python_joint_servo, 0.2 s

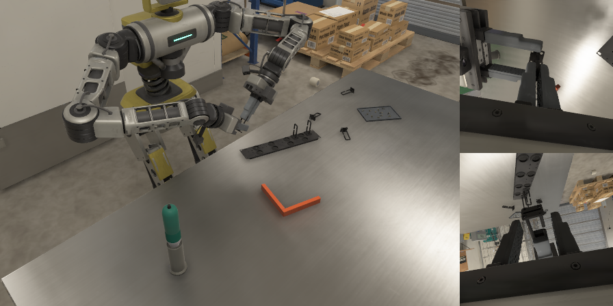R joints 73 50 -86 116 -72 39 140, 384 -14 928, 0 81 -58, -100 0 0, 39. L joints 79 47 -85 117 -79 49 -123, 384 15 945, 0 -71 -71, 10 70 -70, 4. Torso joints 376. Base. Camera 1062 -726 1590, -56 55 -62, 70 71 0
right.servo_j([1.281, 0.870, -1.504, 2.017, -1.249, 0.688, 2.437])
right.gripper.move(0.039)
left.servo_j([1.380, 0.818, -1.477, 2.040, -1.382, 0.862, -2.145])
left.gripper.move(0.004)
torso.move(0.376)
base.move(0.000, 0.000, 0.000)

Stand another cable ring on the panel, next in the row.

right.servo_j([1.288, 0.925, -1.471, 2.031, -1.191, 0.731, 2.393])
left.gripper.move(0.000)
